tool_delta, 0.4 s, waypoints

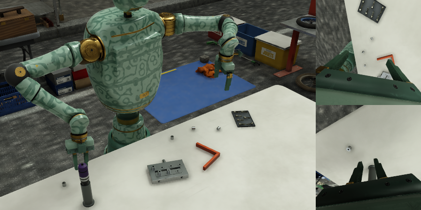R -340 1035 1150, -1 96 -27, 91 13 41, 32. L 298 840 1528, -6 100 6, 29 7 -95, 110. Base. Camera 1132, -1 54 84, 100 1 0

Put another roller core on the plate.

R528440524500508556500 L500500500 B500500500
